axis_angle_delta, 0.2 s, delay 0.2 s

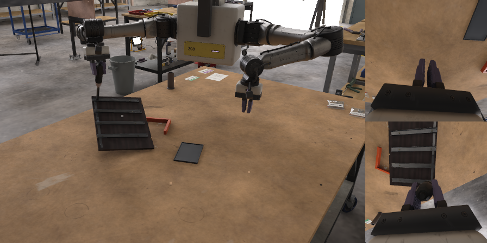R 528 -316 292, 11 11 -99, 77 -64 1, 27. L 430 290 189, 0 0 -100, 0 -100 0, 10. Base. Camera 1660 472 705, -85 -31 -43, -35 94 2

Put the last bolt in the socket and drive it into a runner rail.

right position: 0.1 0.0 0.3; rotation: 0.97 -0.19 -0.15 0.6; gripper: 0.0
left position: 0.1 0.0 0.0; gripper: 1.0
base: 0.0 0.0 0.0
